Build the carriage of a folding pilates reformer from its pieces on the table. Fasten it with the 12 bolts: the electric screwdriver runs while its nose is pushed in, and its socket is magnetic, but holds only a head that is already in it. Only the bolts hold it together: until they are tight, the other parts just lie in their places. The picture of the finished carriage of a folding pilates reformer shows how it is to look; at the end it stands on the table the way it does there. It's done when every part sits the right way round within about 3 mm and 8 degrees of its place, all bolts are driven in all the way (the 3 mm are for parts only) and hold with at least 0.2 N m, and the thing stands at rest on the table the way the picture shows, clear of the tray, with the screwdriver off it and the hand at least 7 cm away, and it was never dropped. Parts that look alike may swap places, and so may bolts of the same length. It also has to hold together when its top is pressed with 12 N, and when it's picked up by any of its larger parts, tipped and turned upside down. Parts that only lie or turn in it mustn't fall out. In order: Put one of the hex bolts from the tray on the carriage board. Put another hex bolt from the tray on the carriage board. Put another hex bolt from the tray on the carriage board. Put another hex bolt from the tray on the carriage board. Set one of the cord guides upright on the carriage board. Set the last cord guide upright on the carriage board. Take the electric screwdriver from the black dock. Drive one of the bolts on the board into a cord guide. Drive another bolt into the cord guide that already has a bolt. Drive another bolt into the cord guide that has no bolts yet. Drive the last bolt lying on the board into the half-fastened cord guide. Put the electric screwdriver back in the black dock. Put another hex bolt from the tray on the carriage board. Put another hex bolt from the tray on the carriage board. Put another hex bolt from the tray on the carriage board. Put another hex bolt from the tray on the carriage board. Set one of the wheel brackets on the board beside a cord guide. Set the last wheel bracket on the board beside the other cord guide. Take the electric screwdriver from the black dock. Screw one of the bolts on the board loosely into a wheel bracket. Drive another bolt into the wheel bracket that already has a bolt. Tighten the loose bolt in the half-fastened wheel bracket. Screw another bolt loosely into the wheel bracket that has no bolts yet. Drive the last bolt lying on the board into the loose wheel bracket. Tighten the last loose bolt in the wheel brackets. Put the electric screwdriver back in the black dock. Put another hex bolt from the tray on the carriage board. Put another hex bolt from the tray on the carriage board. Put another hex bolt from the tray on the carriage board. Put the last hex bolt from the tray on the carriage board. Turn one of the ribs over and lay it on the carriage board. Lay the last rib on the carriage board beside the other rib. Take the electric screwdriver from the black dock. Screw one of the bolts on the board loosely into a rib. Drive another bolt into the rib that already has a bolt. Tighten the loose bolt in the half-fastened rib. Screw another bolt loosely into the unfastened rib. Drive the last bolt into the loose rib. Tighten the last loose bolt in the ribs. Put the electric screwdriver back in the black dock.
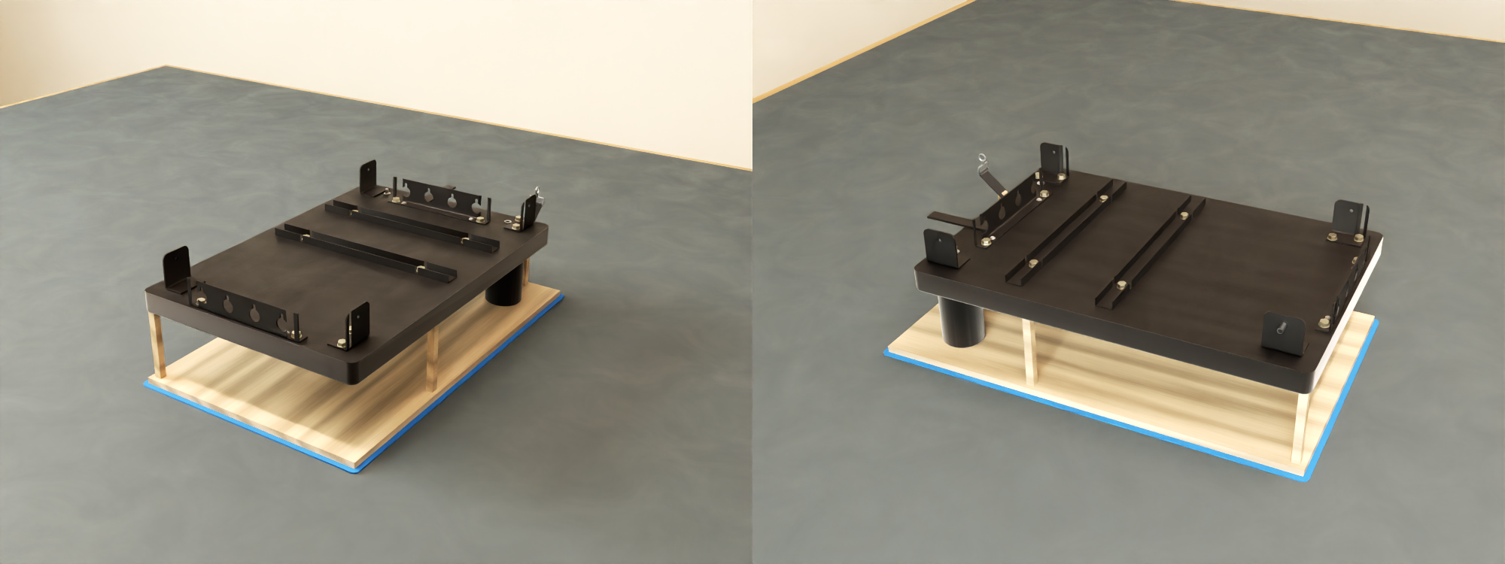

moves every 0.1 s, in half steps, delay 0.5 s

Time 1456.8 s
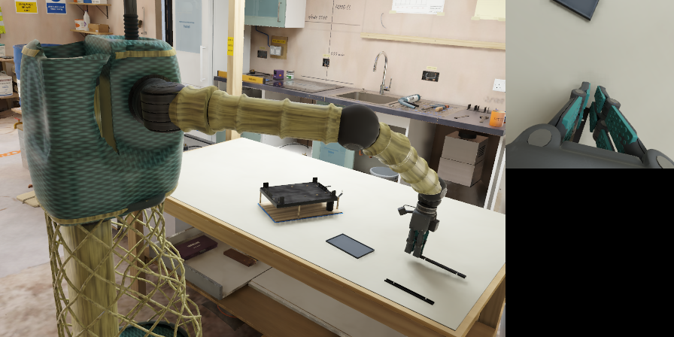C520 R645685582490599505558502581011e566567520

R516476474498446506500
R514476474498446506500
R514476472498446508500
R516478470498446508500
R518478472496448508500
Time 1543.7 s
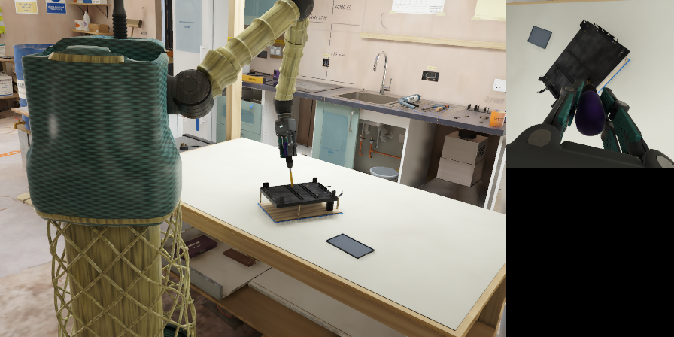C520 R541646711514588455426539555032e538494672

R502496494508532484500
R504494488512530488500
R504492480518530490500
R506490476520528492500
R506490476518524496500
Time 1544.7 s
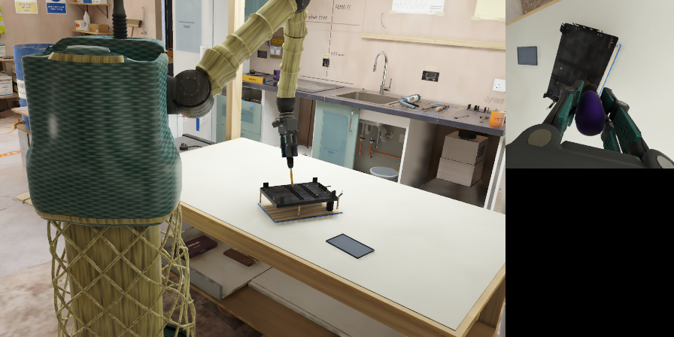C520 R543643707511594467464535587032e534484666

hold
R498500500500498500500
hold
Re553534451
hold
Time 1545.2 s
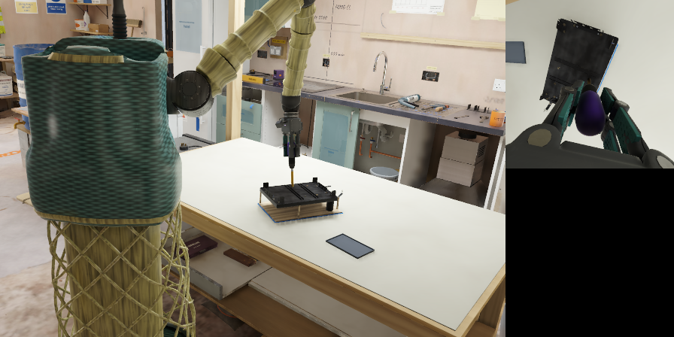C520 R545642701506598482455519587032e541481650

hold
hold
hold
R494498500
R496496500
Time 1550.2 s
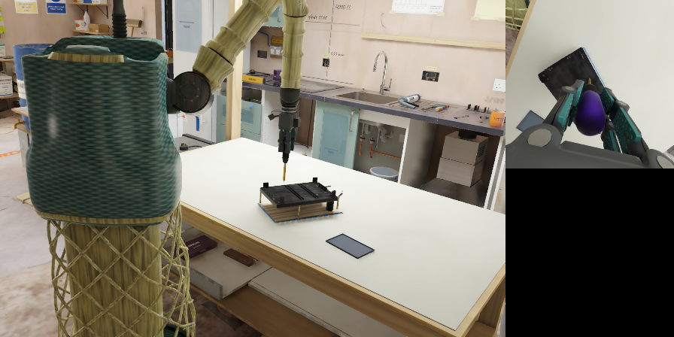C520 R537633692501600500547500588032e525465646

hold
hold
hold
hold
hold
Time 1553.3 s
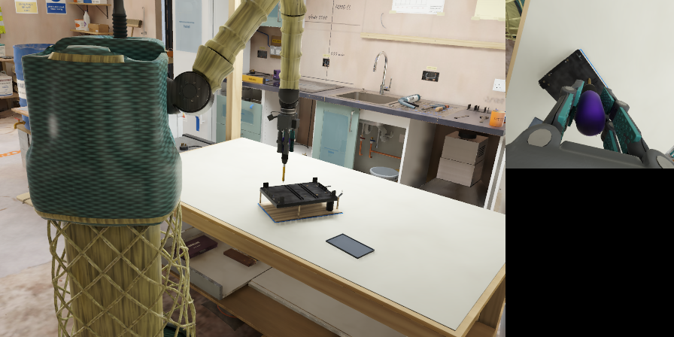C520 R537634692501600501552499586032e524465647

hold
hold
hold
hold
hold
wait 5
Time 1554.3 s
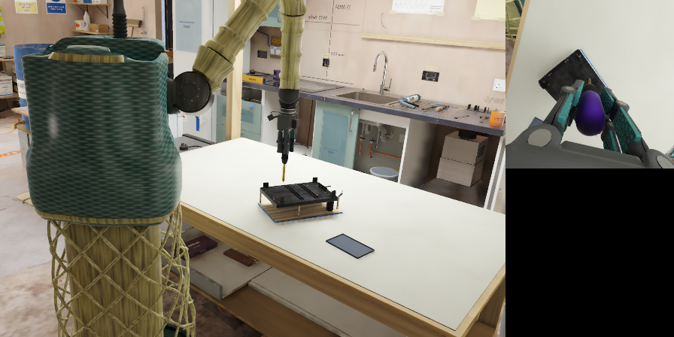C520 R537634692501600501552499586032e524465647

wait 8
R498506498
R500514498500500498500
R500520500
R502520502
R506512504
R508502506
R508496506
R508496504
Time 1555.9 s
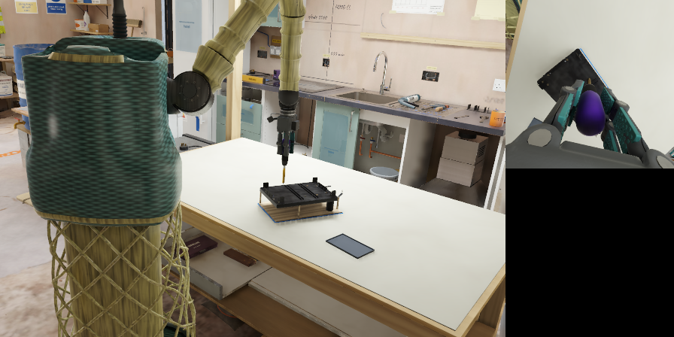C520 R537637692501600500552499586032e524467651

R508496504
R510498504
R512498504
R510498504
R508498504
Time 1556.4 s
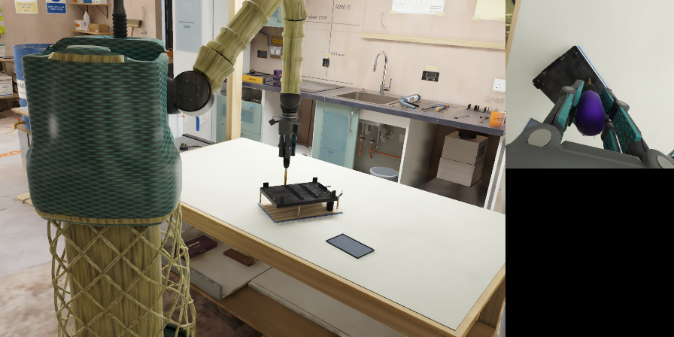C520 R539639693501600500552499586032e526469652

R506498504
R504496502
R504496500
R504498500
R504498502
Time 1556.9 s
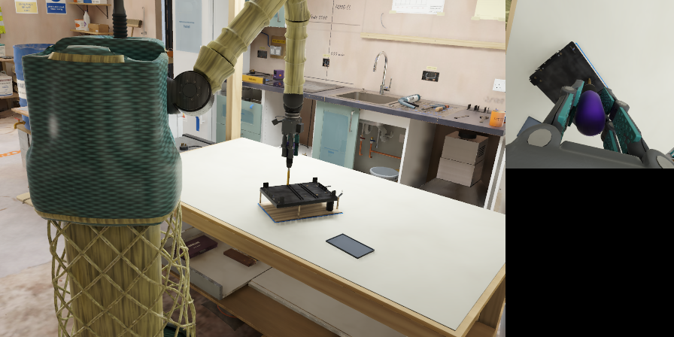C520 R542639695501600500552499585032e528470651

hold
R502496500
R502496500
R502498500
R502498500
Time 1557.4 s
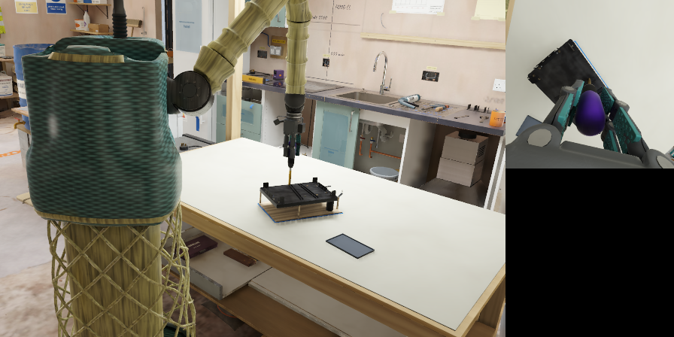C520 R544639695501600501552499585032e529471650

hold
hold
hold
hold
hold
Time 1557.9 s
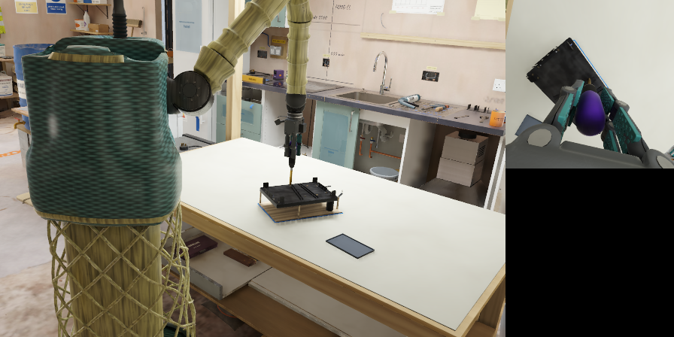C520 R545639695501600501552499586032e530471650

hold
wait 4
R498496500
R498492500
R500488498
R502488494
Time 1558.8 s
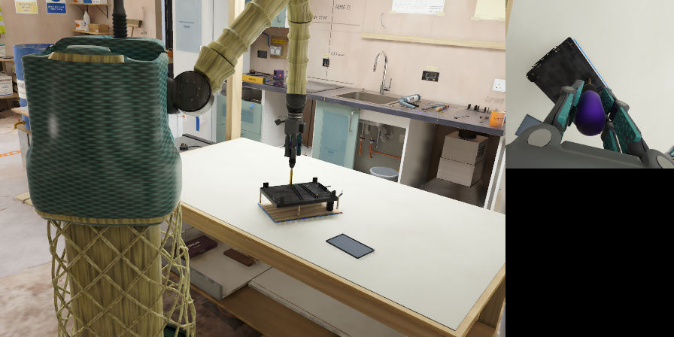C520 R545639695501600501552499586032e530471649

R506492492
R508500492
R508506494
R504508496
R500504498
hold
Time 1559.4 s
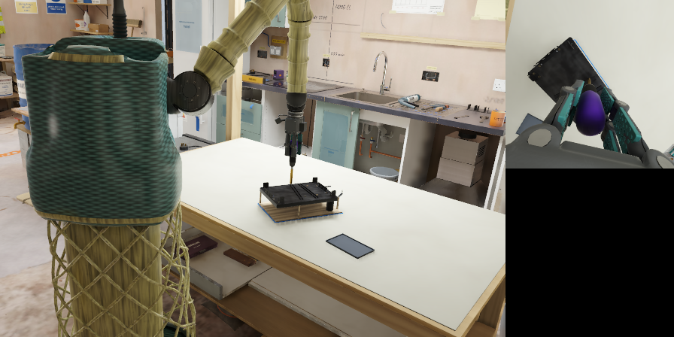C520 R545637695501600501552499586032e530470647

hold
hold
hold
R500498500
hold
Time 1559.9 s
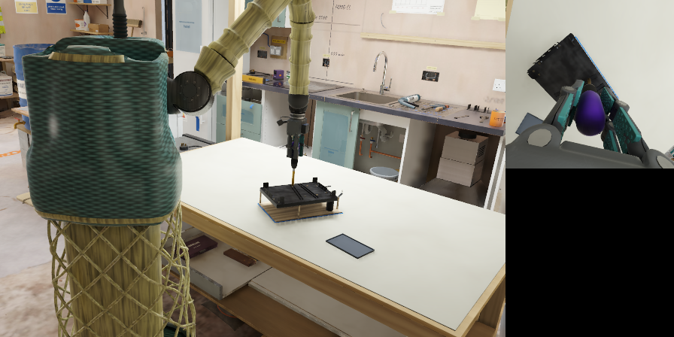C520 R547639693501600500552499585032e531471647

hold
hold
hold
hold
hold
hold
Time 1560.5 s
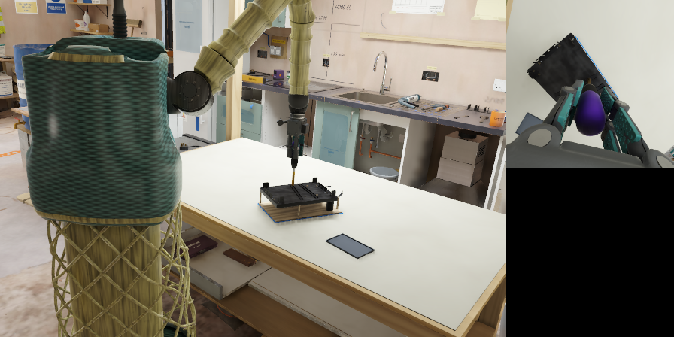C520 R547639693501600501552499586032e531471647

R500500498
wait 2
R498498500
R498500500
hold
R500500498
R500500500
hold
R498500502
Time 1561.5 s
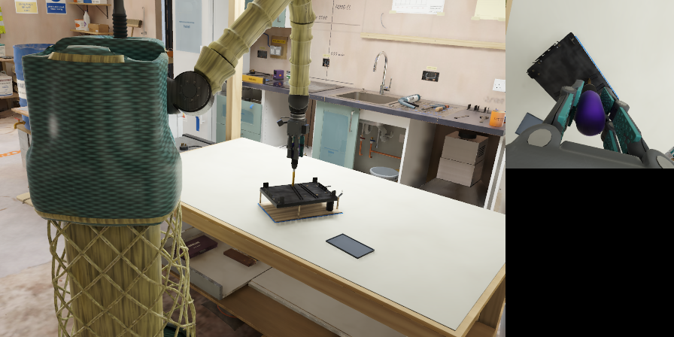C520 R547640693502600500552499586032e531471648

hold
R496498500
hold
R500500498
hold
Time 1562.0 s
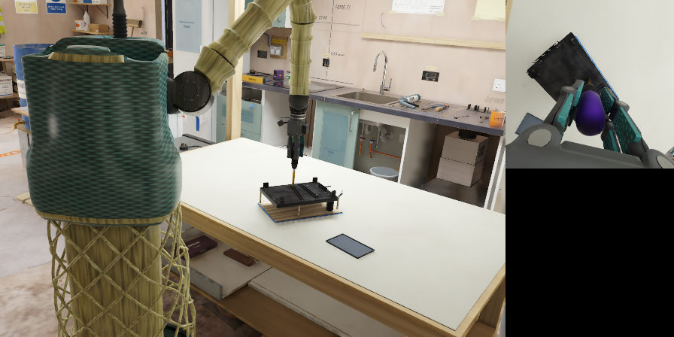C520 R547640693501600500552499585032e532471648

hold
hold
hold
hold
Re506504492
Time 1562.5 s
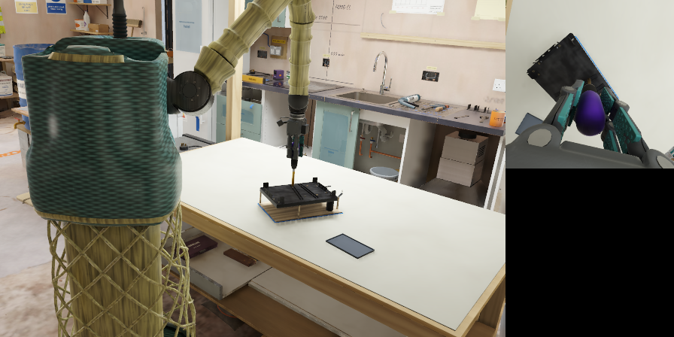C520 R547640693501600501552499585032e532471647

hold
hold
R500498500
R500498498
R502500498
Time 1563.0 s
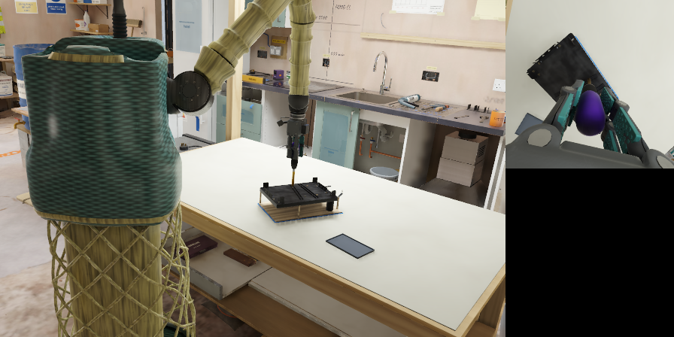C520 R547640693501600501552499586032e532472647

R502500500
R502498502
R500498504
R496500504
R492498502
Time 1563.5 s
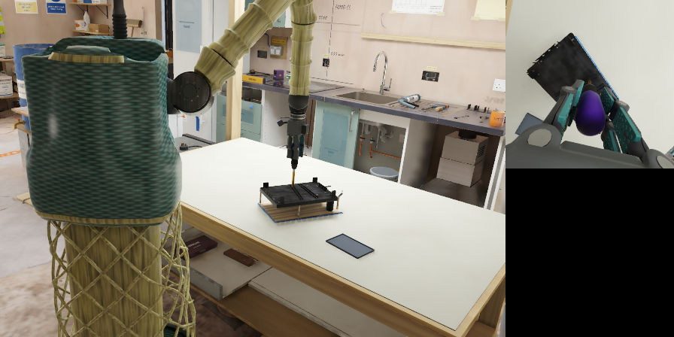C520 R547640693501600501552499585032e533472646

hold
R496500498
R498500494
hold
R500498496
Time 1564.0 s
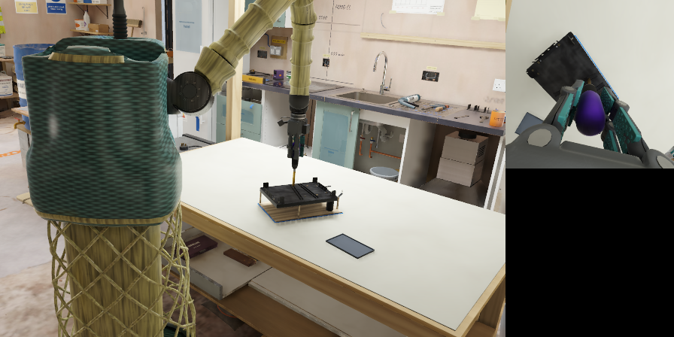C520 R547640694502600500552499586032e532472647

R502498498
R504500500
R502500502
R500500504
R498500504
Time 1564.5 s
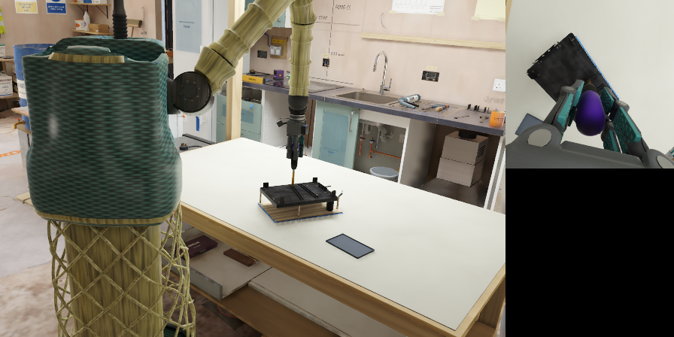C520 R547640693501600501552499586032e533472647

R496500502
hold
R498498500
hold
hold
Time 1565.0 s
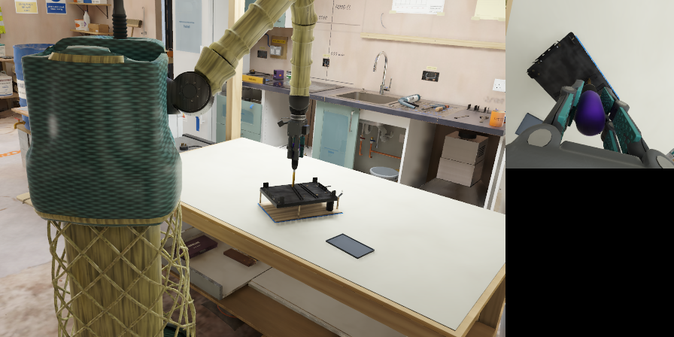C520 R547640693501600500552500585032e533472647

hold
R498498500502500500500
hold
Re516506484
hold
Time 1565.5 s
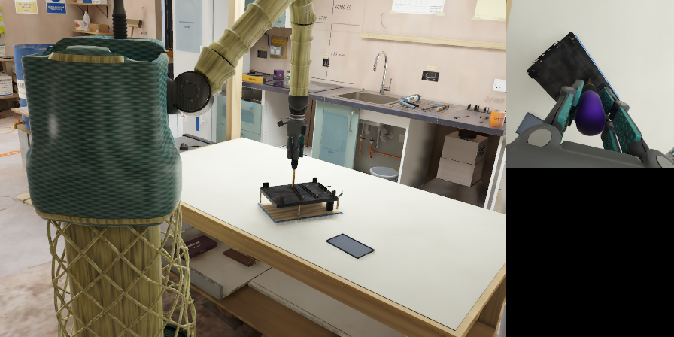C520 R547640693501600500552499585032e533472647

hold
R498498500
hold
R498500500
hold
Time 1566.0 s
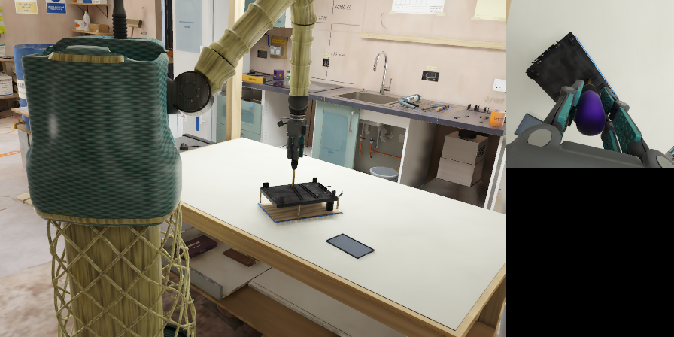C520 R547640693501600501552499585032e535473645

hold
R500500498
hold
R498500500
R498500500
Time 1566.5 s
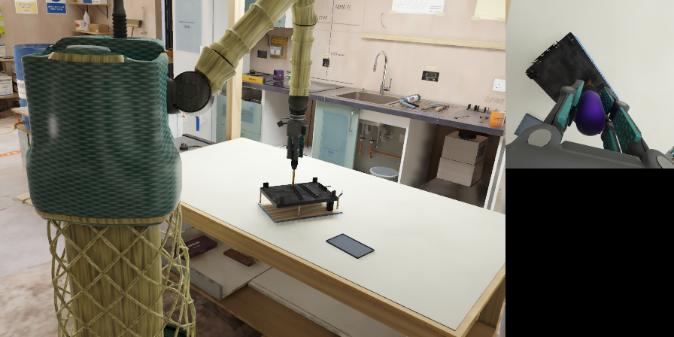C520 R547641693501600501552499585032e535473645

hold
hold
hold
hold
hold
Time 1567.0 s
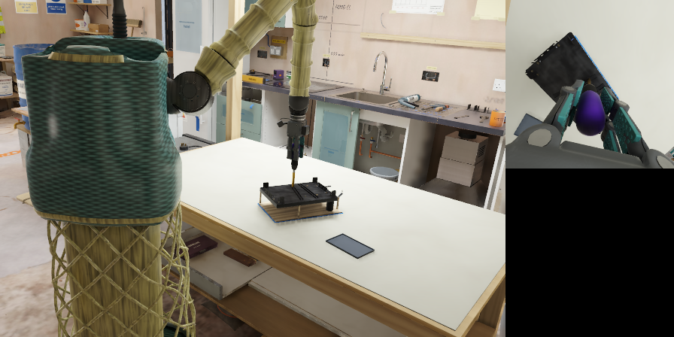C520 R547641693502600501552498585032e535473645

hold
hold
hold
hold
hold
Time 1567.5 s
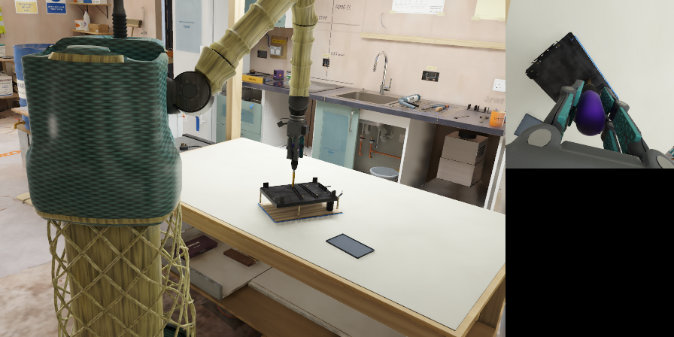C520 R547641693502600501552498585032e535473645

hold
hold
hold
hold
hold
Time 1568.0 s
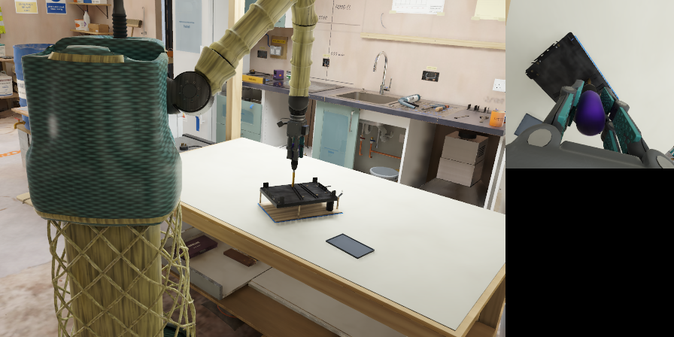C520 R547641693502600501552498585032e535473645

hold
hold
hold
hold
hold
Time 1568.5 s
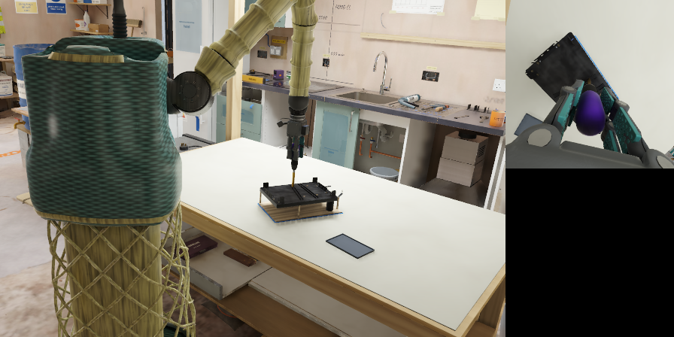C520 R547641693502600501552498585032e535473645

hold
hold
hold
hold
hold
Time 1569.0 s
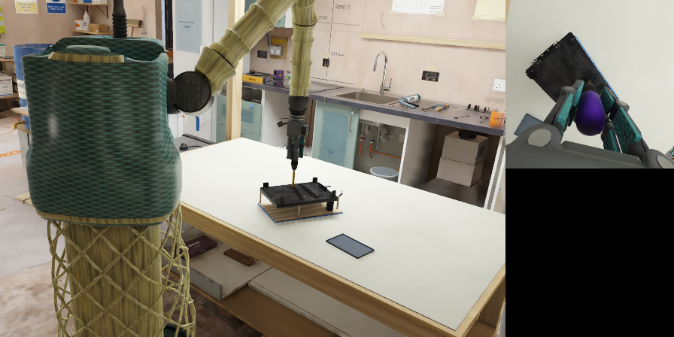C520 R547641693502600501552498585032e535473645

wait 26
R502500500
hold
R502500502
R500500504
R496500504
R494498502
R494500500
R496500498
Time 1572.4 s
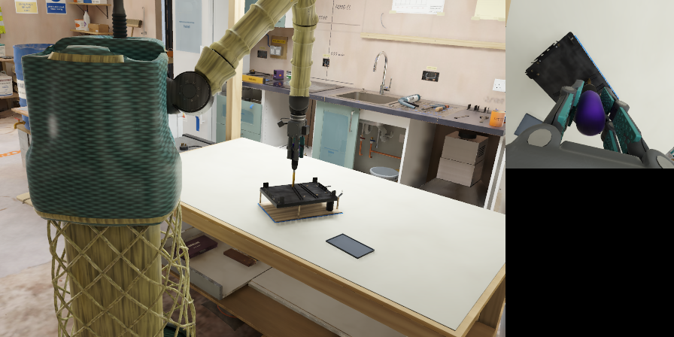C520 R547641693501600501552499585032e535473645

R498500496
hold
R500498496
R500498498
hold
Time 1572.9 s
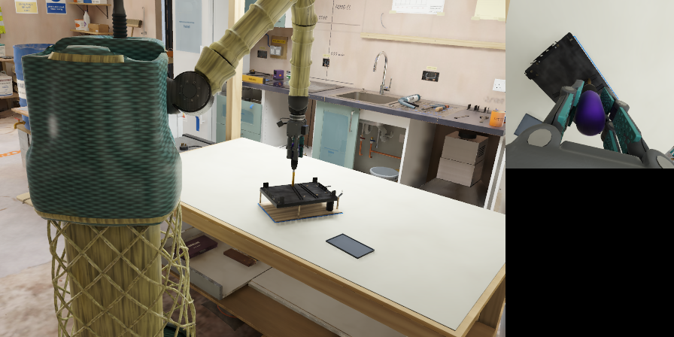C520 R547641694502600501552498585032e534473646

R500498500
hold
R500500502
hold
R498500500
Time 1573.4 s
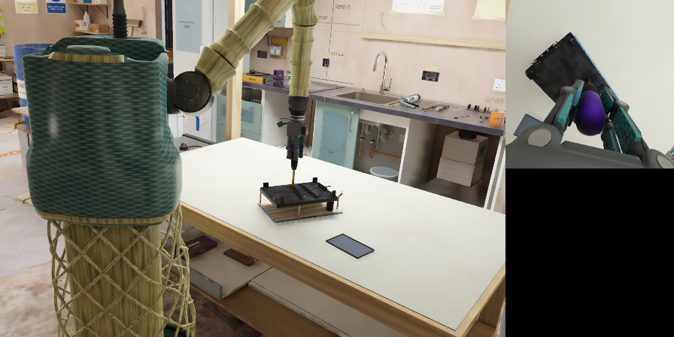C520 R547641693501600501552498585032e535473645

hold
hold
hold
hold
hold
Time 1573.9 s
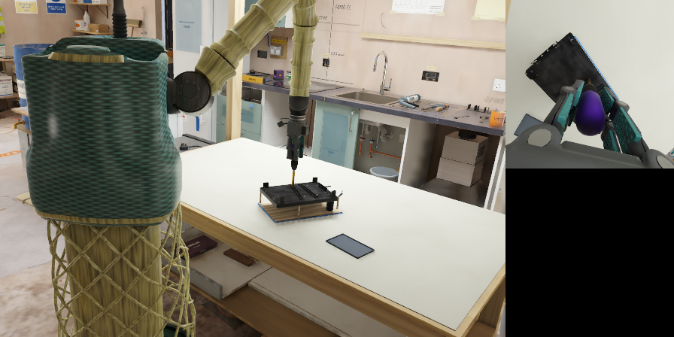C520 R547641694501600501552499585032e535473645

hold
Re508504490
hold
hold
hold
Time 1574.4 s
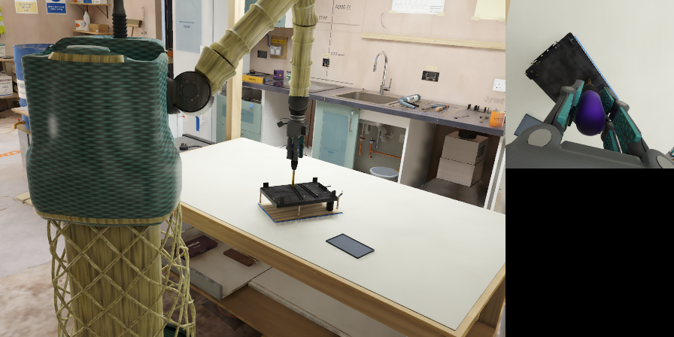C520 R547641694501600501552499585032e535473645

hold
R500506498
R500512498
hold
R498508500
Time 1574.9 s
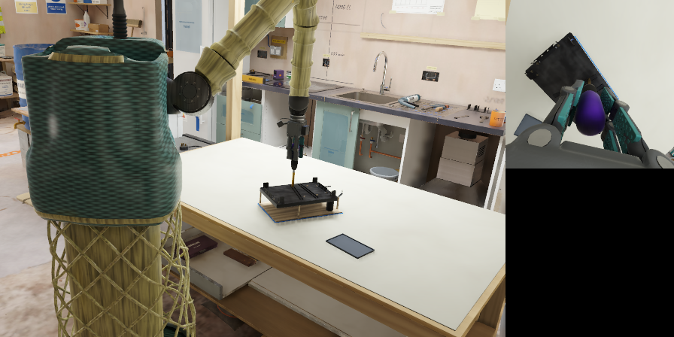C520 R547641694501600501552499585032e536474644

hold
hold
hold
hold
hold
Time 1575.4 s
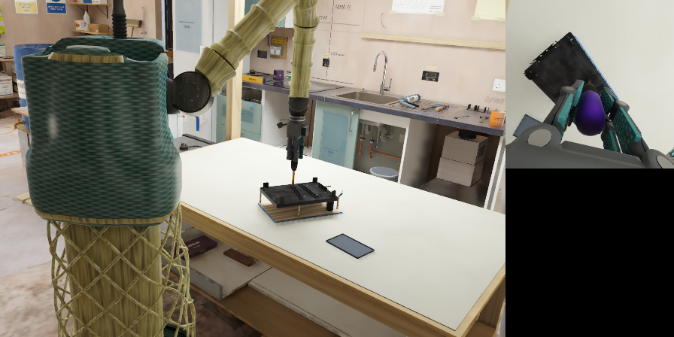C520 R547642693501600501552498585032e536474645

hold
R500502500
R500500500
R500498500
R500496500
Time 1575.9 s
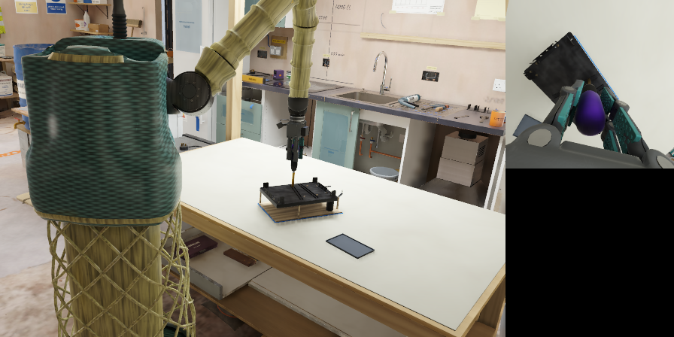C520 R547642693502600501552498585032e536474645

hold
R500498500
hold
hold
hold
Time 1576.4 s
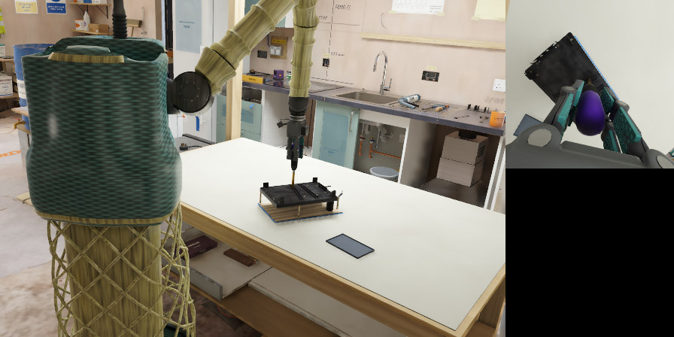C520 R547641694501600501552499585032e536474644

hold
hold
hold
hold
hold
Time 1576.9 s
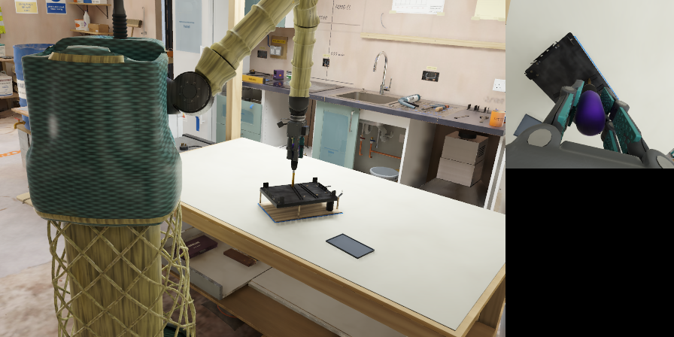C520 R547641694501600501552499585032e536474644

hold
hold
hold
hold
hold
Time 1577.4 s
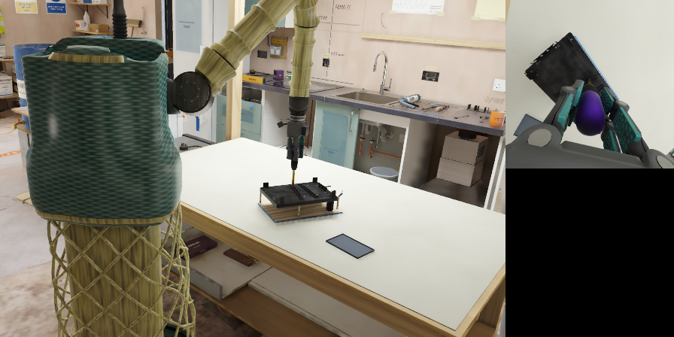C520 R547641694501600501552499585032e536474644

hold
hold
hold
hold
hold
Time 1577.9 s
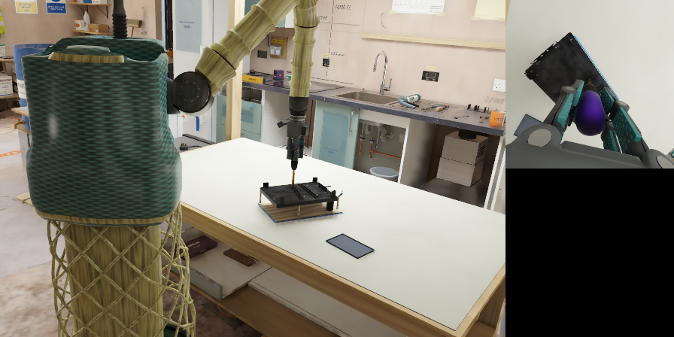C520 R547641694501600501552499585032e536474644

hold
hold
hold
hold
hold
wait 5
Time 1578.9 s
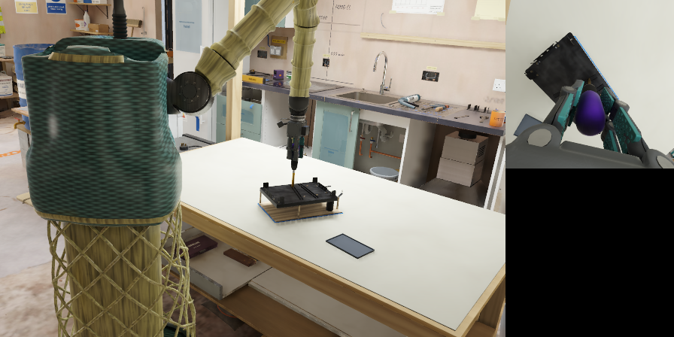C520 R547641694501600501552499585032e536474644

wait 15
R498496500
R498488500
R498478500
R498470500
R498470498
R498474498
R498480500
hold
